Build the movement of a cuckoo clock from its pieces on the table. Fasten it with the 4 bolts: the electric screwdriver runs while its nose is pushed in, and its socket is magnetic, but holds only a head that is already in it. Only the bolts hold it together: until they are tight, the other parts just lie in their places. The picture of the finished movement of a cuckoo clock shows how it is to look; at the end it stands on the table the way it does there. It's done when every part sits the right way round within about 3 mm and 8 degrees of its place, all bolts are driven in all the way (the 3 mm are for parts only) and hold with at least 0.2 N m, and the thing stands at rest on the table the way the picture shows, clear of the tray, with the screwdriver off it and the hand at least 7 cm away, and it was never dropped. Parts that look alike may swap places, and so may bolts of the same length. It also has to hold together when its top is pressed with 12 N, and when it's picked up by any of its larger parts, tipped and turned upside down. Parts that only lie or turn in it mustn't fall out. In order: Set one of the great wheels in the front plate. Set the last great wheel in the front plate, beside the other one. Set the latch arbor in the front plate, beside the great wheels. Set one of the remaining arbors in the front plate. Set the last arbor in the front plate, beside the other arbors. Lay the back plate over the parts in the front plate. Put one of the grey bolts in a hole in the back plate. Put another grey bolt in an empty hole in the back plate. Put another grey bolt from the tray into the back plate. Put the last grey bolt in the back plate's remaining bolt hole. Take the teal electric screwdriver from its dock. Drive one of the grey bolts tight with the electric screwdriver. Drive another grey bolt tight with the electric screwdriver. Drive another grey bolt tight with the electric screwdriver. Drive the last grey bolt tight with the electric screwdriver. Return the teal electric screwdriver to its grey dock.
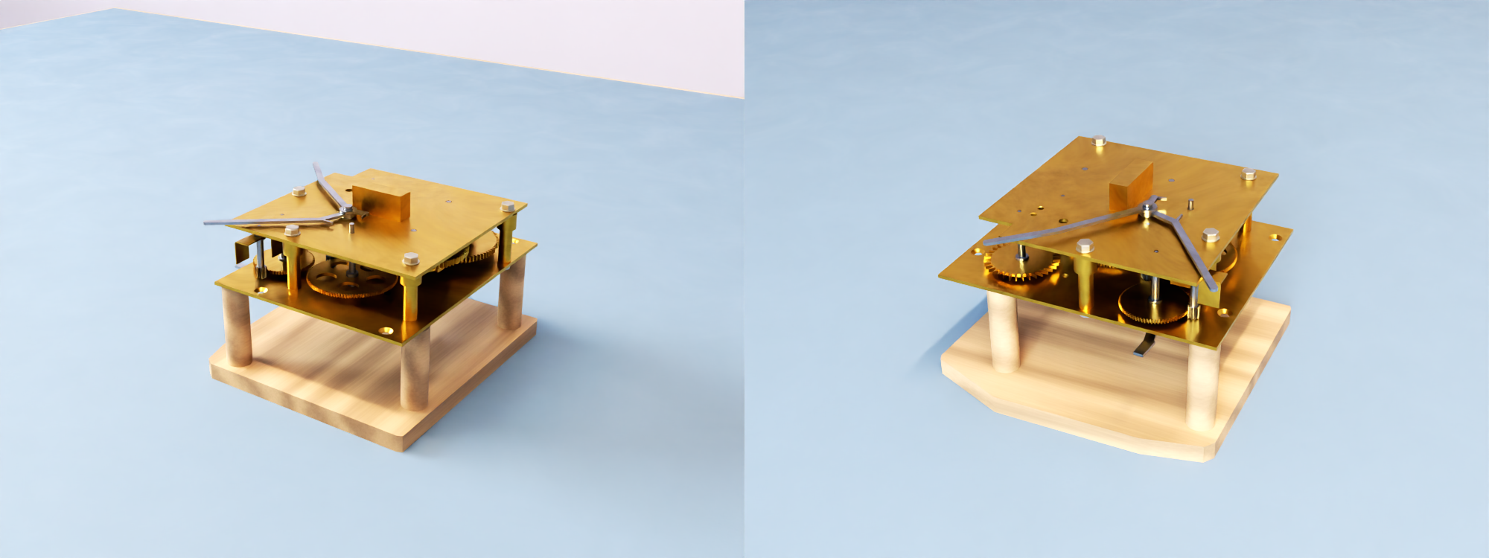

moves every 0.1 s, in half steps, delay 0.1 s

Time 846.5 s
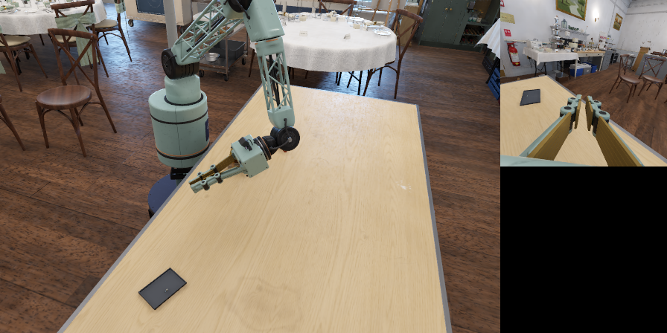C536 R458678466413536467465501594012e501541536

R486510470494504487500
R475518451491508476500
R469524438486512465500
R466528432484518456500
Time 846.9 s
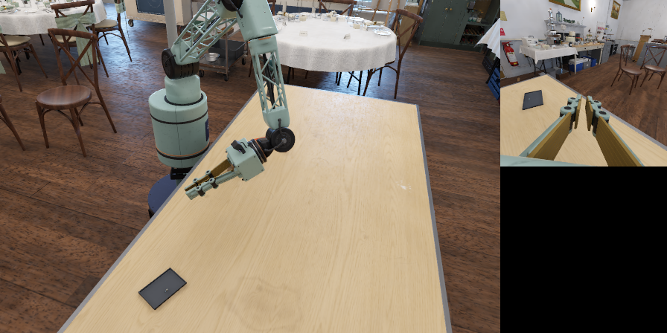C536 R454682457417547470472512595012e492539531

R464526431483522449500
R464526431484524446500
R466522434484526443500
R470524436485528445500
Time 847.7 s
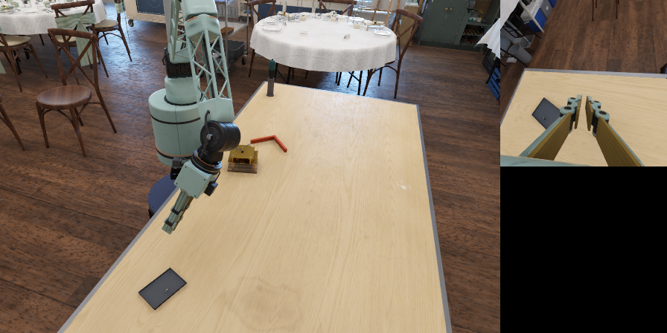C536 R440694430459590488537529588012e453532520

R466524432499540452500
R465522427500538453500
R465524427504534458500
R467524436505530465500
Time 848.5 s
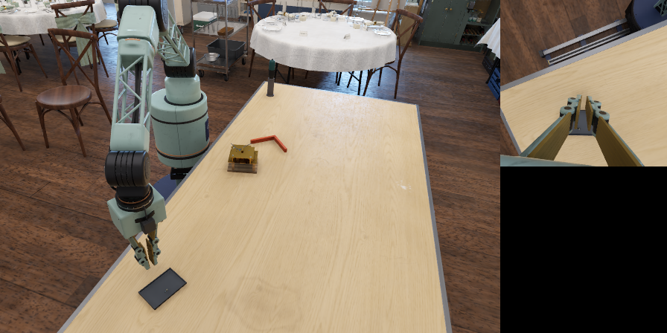C536 R429702407498600502576500565012e426550503

hold
hold
hold
hold
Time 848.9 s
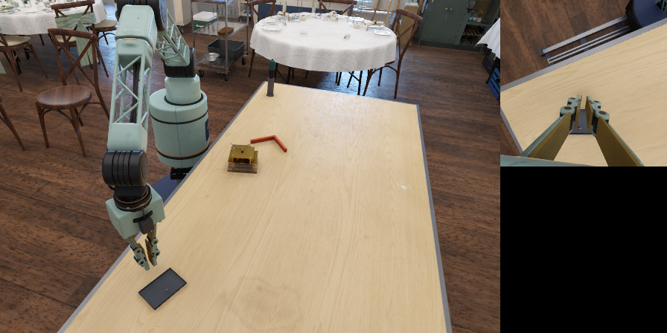C536 R429702407499600501576500565012e426549503

hold
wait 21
R502496499500498500500
R505482496500492500500
R508474491500484500500
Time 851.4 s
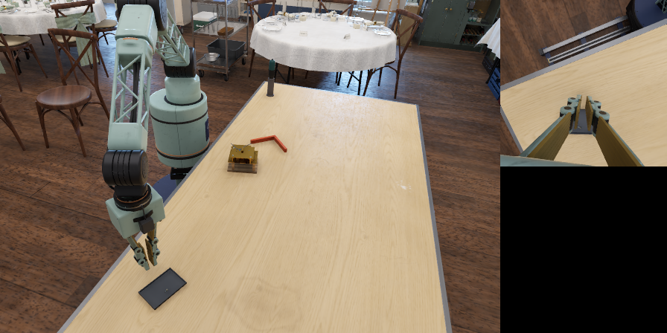C536 R429700406499600500575500566012e426549504

R513482484500470500500
R519498479500456500488
R522506479501446502500
R522506479500440500500
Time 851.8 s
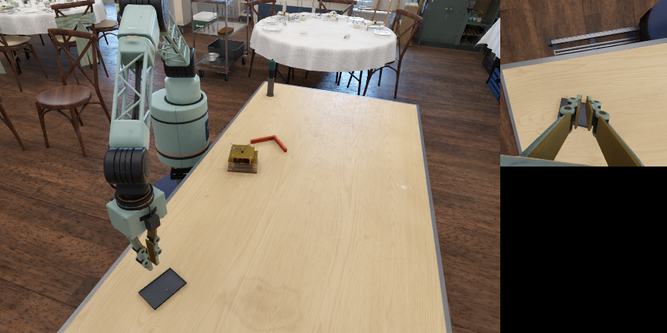C536 R433698403499600501551500586011e428551502

R519508479500438500500
R516510482499438498500
R516508482499438498500
R516508482499438498500
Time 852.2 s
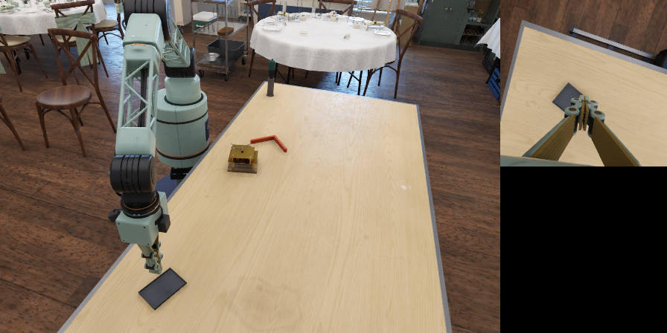C536 R436700399499600501505499600000e430556499

R517510483500438500500
R516508482497438500500
R517508480497438500500
R517510480499442498500
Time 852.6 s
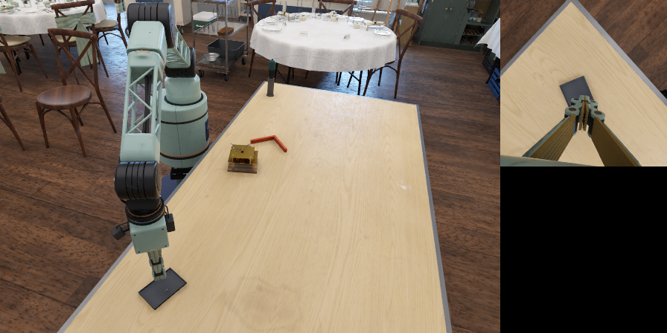C536 R440701394498600500458499591000e432561497

R519514482500446500500
R517514483500454500500
R515518487499468498500
R508520491499482498500
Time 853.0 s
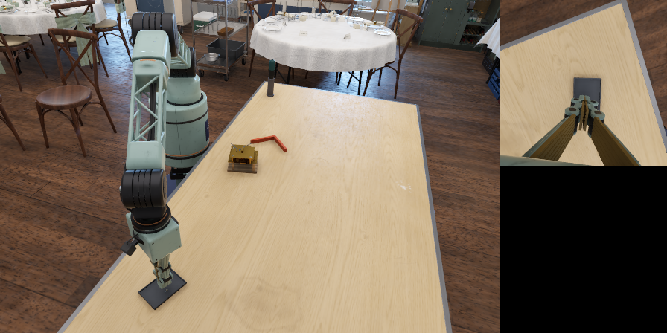C536 R443705391499600501430499571000e434567494

R502512496
hold
R499500498498500501500
hold
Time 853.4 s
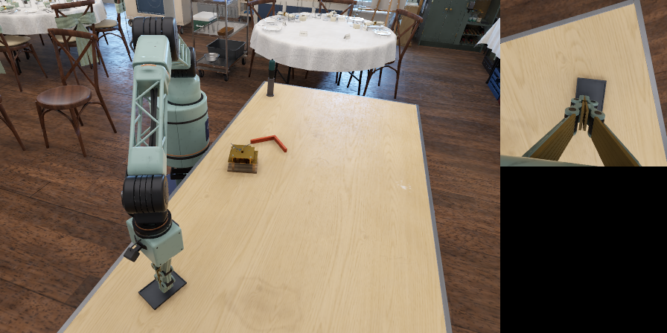C536 R443706390499600500428499569000e435568494

hold
hold
R500502500
R500508500
R501510502
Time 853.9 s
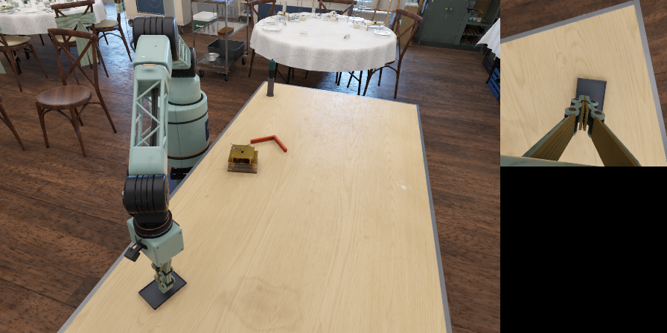C536 R443707390498600500428499569000e435568494

hold
hold
hold
hold
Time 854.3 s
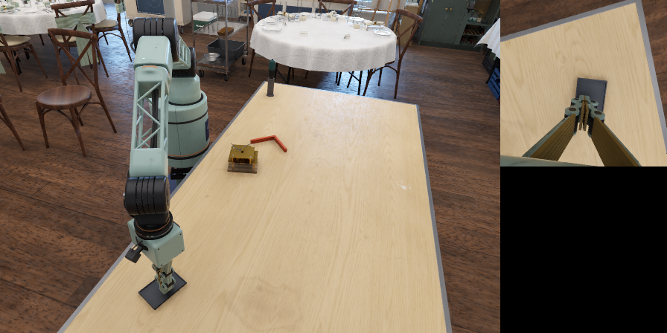C536 R444708390498600500428499569000e435568494

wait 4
R500502500
hold
R500502500
R500502500
hold
hold
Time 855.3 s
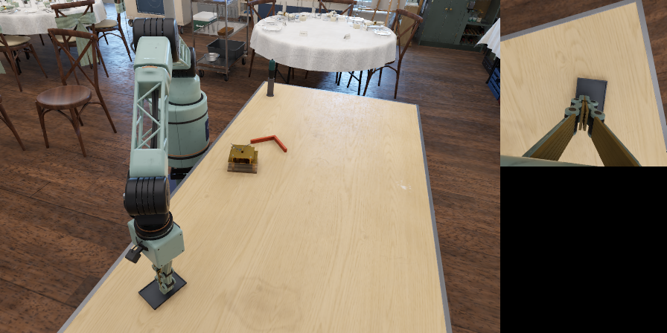C536 R444708390498600500428499569000e435569493

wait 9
R500502500
hold
hold
hold
hold
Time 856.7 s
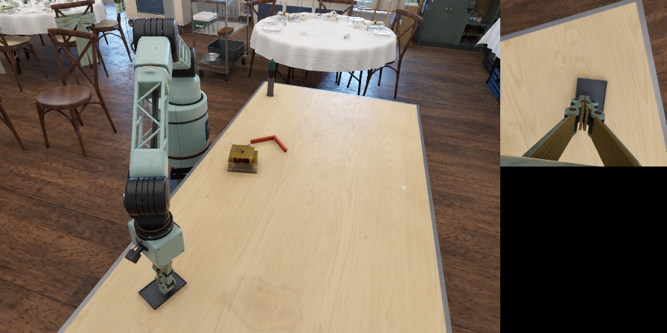C536 R444708390498600500428499569000e435569493

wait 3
R500502503
R498502510
R497502515
R497502513
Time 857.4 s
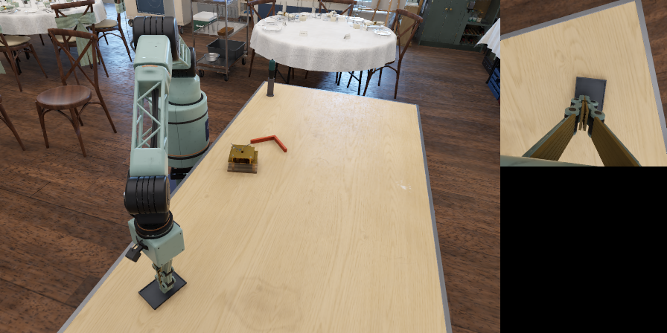C536 R443708392498600500428499569000e435567494

hold
R500500497
hold
hold
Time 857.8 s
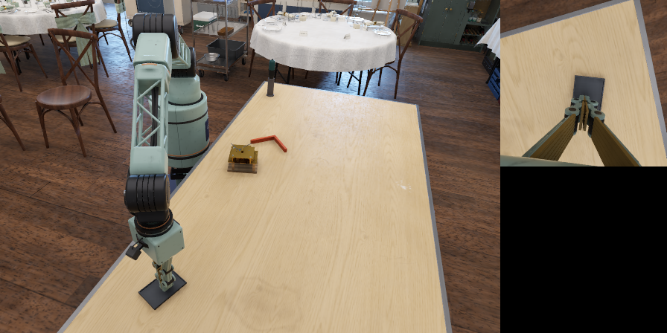C536 R443708392498600500428499569000e435566494

hold
hold
hold
hold
